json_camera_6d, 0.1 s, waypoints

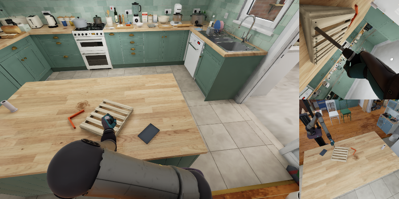R -224 110 765, 39 -56 73, -92 -17 35, 0, tips 35 64 102, 20 38 67, 5 37 67, -9 34 62, -22 32 60. Base. Camera 807, 0 -71 -71
{"arm": {"position": [-0.224, 0.110, 0.765], "rotation": [0.075, 0.808, 0.584, -0.920, -0.170, 0.354], "gripper": 0.000, "thumb": [0.035, 0.064, 0.102], "index": [0.020, 0.038, 0.067], "middle": [0.005, 0.037, 0.067], "ring": [-0.009, 0.034, 0.062], "little": [-0.022, 0.032, 0.060]}, "base": [0.000, 0.000, 0.000]}

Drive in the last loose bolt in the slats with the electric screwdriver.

{"arm": {"position": [-0.224, 0.110, 0.765], "rotation": [0.079, 0.807, 0.585, -0.918, -0.171, 0.359], "gripper": 0.000, "thumb": [0.034, 0.065, 0.102], "index": [0.021, 0.046, 0.058], "middle": [0.005, 0.047, 0.059], "ring": [-0.011, 0.043, 0.054], "little": [-0.023, 0.042, 0.048]}, "base": [0.000, 0.001, 0.000]}
